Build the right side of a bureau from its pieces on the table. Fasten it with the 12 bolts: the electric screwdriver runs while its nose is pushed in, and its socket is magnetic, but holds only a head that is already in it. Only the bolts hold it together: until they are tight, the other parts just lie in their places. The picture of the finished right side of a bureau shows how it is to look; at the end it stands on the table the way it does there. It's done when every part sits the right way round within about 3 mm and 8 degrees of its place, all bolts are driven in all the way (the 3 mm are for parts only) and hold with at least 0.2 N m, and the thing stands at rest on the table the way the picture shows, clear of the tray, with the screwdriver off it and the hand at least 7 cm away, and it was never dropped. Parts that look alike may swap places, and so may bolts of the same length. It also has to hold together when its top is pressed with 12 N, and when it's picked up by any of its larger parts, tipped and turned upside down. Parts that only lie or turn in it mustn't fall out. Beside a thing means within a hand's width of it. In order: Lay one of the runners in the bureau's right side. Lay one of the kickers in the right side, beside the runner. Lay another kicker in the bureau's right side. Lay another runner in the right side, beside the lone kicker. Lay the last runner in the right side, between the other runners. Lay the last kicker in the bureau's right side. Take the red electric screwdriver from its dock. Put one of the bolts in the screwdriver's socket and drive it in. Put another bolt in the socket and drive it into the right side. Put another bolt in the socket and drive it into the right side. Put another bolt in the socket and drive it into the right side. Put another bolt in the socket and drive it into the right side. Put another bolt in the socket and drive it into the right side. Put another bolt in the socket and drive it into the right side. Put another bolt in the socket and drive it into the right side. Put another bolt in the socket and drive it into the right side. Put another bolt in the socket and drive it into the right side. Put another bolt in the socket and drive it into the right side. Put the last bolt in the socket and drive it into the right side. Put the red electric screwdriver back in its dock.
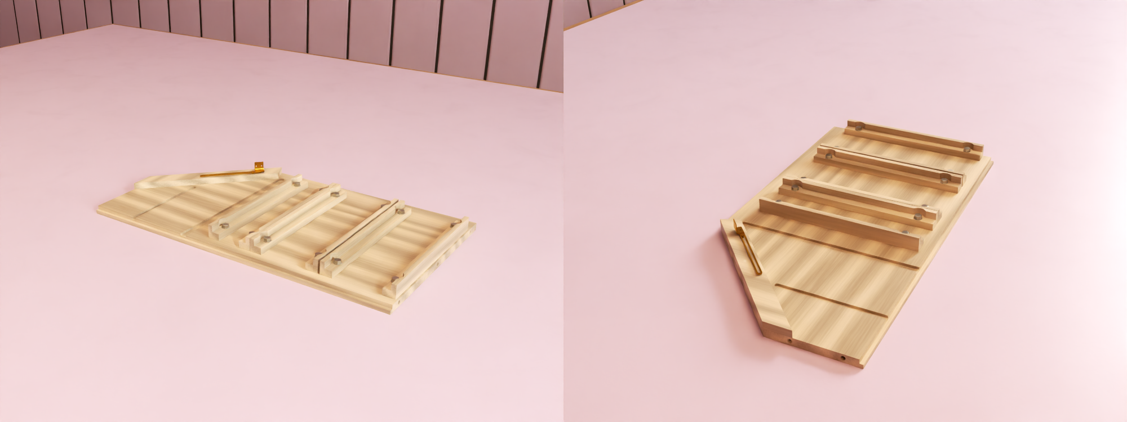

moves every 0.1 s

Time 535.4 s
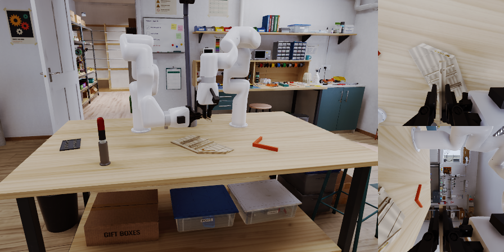C517 R511578551594500534500400500006e434488584 L520574537500600499406499466011e577482623

hold
hold
hold
hold
hold
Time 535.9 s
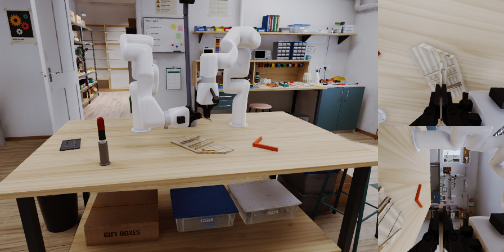C517 R511578550594500534500400500006e434488584 L520574537500600499406499466003e577482623

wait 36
R500500500500500500514
R500500500500500500513
hold
hold
hold
hold
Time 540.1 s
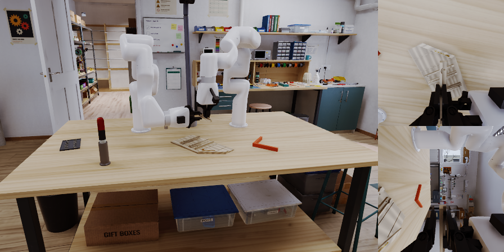C517 R511578551594500534500400500019e434488584 L520574537499600499406499466003e576482623

hold
hold
R497501498
R491501496
R484500494499500499500
R476500492497500499500
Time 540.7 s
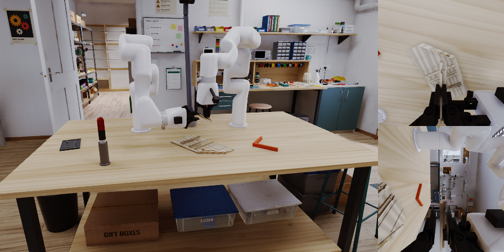C517 R506578549594500534500400501019e434488583 L520574537500600499406499466003e577482623

R470501492492501497537 L500500500500502500500
R465501493484502495500 L499501502500507500500
R463501497477501493500 L497503505500513500500
R462501497471502491500 L494505509500522500500
R461502498467502490500 L493507511500530500500
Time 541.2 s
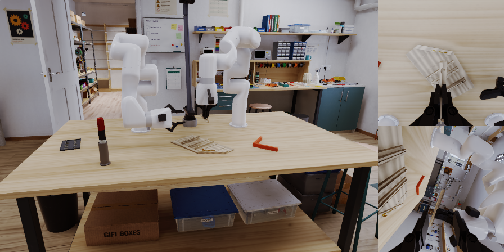C517 R487579546596501530489409539050e428488583 L518575539499600500400499491003e576482624

R461502499466502490500 L492507512500534500500
R462501498467502491500 L492507511500535500500
R460502498466502491500 L492508512500536500500
R460501498466502491500 L492509513499535499500
R460501497466502492500 L492509513499535499500
